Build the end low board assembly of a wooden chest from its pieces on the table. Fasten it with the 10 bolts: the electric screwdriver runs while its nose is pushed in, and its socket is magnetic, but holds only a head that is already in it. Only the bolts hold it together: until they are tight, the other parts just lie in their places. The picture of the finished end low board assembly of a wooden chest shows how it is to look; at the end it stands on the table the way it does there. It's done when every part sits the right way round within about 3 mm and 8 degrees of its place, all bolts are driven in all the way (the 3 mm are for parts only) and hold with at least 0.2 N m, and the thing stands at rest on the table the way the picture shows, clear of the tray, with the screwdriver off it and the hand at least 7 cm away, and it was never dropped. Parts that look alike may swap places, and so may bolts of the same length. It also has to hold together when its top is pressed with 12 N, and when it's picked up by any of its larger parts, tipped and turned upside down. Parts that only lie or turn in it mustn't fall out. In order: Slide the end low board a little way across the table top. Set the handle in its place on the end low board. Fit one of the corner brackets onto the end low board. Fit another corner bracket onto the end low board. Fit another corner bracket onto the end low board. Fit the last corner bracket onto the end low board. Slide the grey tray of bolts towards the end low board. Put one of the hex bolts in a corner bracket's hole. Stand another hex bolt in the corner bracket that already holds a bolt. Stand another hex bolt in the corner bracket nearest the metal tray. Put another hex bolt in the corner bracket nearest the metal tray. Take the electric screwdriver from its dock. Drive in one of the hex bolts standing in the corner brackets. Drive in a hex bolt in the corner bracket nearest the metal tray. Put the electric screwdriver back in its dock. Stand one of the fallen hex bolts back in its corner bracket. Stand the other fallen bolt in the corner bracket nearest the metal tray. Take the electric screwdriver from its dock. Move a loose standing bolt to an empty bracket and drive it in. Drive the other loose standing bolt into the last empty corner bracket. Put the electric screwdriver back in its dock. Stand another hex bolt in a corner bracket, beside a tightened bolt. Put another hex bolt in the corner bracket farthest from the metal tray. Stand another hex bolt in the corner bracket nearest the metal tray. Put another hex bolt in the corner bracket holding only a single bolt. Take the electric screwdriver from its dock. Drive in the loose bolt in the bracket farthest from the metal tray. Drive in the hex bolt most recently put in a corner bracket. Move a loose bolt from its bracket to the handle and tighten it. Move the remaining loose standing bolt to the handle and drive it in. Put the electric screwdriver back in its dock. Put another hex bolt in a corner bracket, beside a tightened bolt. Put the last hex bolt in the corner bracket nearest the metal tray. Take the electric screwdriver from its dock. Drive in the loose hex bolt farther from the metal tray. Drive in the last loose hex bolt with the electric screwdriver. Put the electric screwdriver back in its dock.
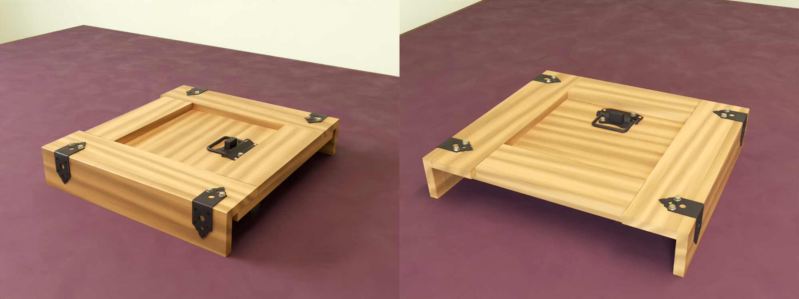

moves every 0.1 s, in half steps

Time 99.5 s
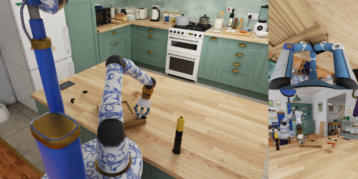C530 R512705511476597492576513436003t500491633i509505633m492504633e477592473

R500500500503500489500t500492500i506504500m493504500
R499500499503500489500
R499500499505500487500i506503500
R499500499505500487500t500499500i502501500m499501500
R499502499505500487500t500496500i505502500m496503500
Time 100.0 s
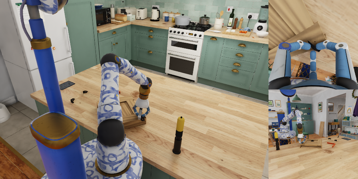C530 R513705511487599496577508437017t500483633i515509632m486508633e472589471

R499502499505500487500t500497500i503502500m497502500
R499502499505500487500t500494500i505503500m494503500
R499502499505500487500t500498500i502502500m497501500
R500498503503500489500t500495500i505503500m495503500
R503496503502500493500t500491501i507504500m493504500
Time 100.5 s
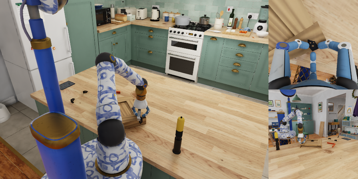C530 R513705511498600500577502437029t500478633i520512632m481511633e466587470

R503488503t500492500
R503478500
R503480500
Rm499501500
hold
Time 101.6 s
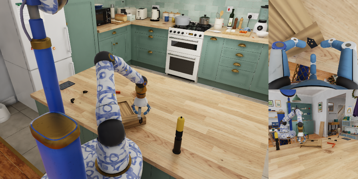C530 R514701511499600500579501439044t500470633i526515633m474515633e466585468

R506496486500470500500
R505496482500464500500
R505494479500462500500
R506494480500464500500
R505496485500468500500
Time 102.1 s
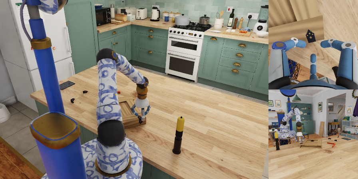C530 R516700508499600500594501465044t500470633i526515633m474515633e470580465

R505496487499472499500
R503498489500480500500
R502498493500486500500
hold
hold
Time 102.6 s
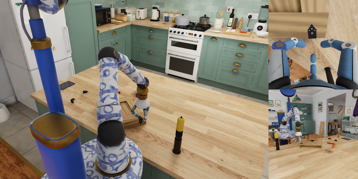C530 R517700506499600500599501485044t500470633i526515633m474515633e471578463

hold
hold
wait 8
R497502506507500502500
R494506514515500505500
R489510521521500508500e524490494
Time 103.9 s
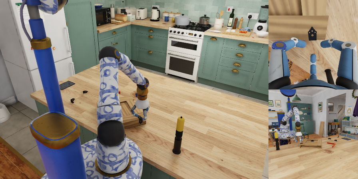C530 R516700507499600503599502485044t500470633i526515633m474515633e473578463

R489510526525500509500
R491508522521500508500
R494506517517500506500
R494510511
R497512506
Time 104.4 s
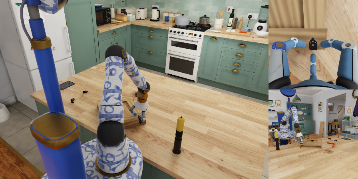C530 R513703514492598520598511486044t500470633i526515633m474515633e480576462

R498514504
R498514504
R500510503
hold
hold
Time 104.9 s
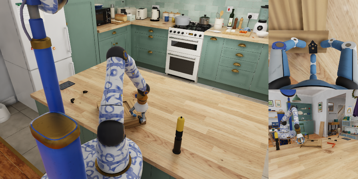C530 R513706515492598521598511486044t500470633i526515633m474515633e481578463

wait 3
R499500501
hold
R500500503
R500498503
R500498503
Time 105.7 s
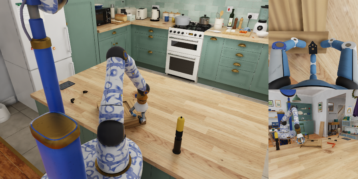C530 R513706515492598521598511486044t500470633i526515633m474515633e481578463

R500498503
R500500503
R500500503
R499500501
R499500501
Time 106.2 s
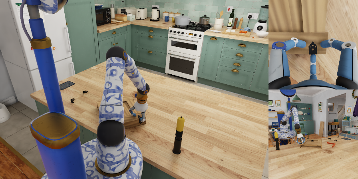C530 R513706516492598521598511486044t500470633i526515633m474515633e480578464

R497500503
hold
R501500499
R501500499
Rm501499500
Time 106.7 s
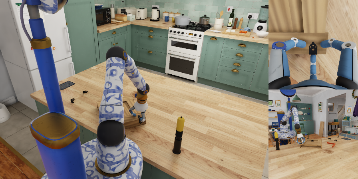C530 R513706516492598521598511486044t500470633i526515633m473515633e480578464

hold
Rm501499500
hold
Rm502499499
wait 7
R497500494
R493500490
R488500490m501499500
R483500491m499500501
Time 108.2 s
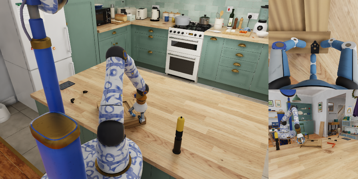C530 R511706515492597521598511486043t500470633i526515633m475514632e480577463

R482500495
R485500498
R490500501
R496498504
R501498504
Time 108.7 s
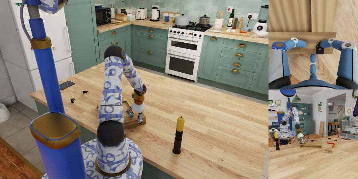C530 R508706514492598521598511486044t500470633i526515633m474515633e479577462

R504500504
R506500503
R506500503
Rm501501499
hold
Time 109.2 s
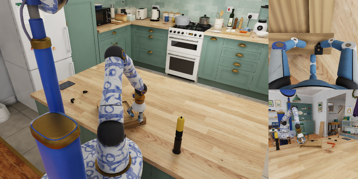C530 R509706515492598521598511486044t500470633i526515633m474515633e479577463

hold
hold
hold
hold
hold
Rm500499500
hold
hold
hold
Rm501500501
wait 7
Rm500499499
hold
R503498497
R503498494
